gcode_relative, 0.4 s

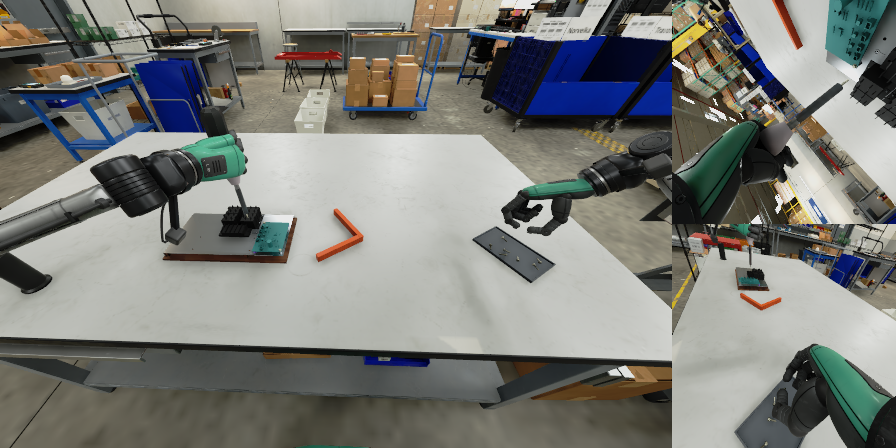R 557 -393 80, -34 24 -91, 61 79 -2, 4, tips 18 33 106, 18 61 108, 7 44 74, -10 40 66, -21 39 59. L 649 253 215, 91 38 -13, -36 92 17, 0, tips 16 -62 116, 22 -47 118, 4 -32 116, -10 -37 74, -23 -36 71. Base. Head 2 29. Camera 200 3 434, 73 2 -69, 3 -100 -1

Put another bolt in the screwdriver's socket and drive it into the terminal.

T1 G91 G1 X-6.6 Y-49.4 Z-14.1 A-9.0 B-11.2 C7.9 S4.1
T2 G91 G1 X0.7 Y10.9 Z-17.2 A0.1 B0.1 C0.6 S0.6
